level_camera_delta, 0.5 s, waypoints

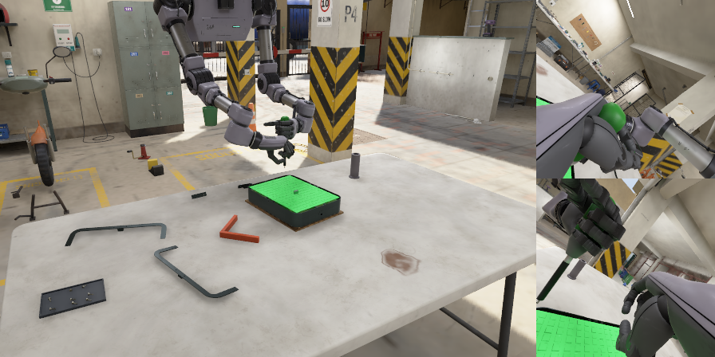R 69 466 1366, 48 87 9, 86 -49 15, 1, tips 15 35 109, 22 58 110, 5 44 74, -11 40 66, -27 38 60. L 6 356 1474, -93 -7 -36, -37 7 93, 4, tips 14 -22 127, 20 -36 118, 5 -44 78, -11 -39 75, -27 -36 72. Base. Camera 641, 0 37 93, 100 1 0

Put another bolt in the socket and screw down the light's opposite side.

R500500500500500500499t500500500i500499500m500500500r500499500l500500499 L497529501500501500496t500495500i500501499m500501497r500499491l499499487 B500500500
